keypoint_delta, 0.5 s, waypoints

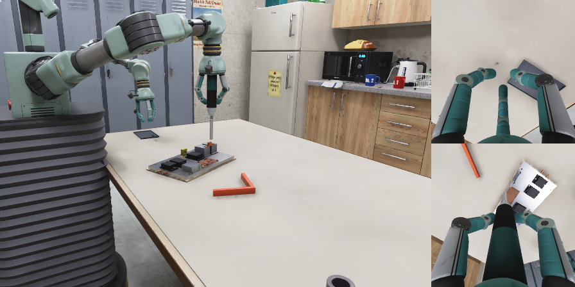R -8 157 1109, 2 100 7, -80 -3 59, 21, tips 0 -22 145, 21 16 145, -8 3 145. L -327 314 1546, 12 98 -18, -99 13 4, 30, tips 0 23 146, 20 -12 147, -19 -11 147. Base. Camera 421, 0 27 96, 100 -1 0

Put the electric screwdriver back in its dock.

R500497486496500502504500497t500529483i467474473m533484468 L499500500495500500504499499t500501500i500500500m500500500 B500500500
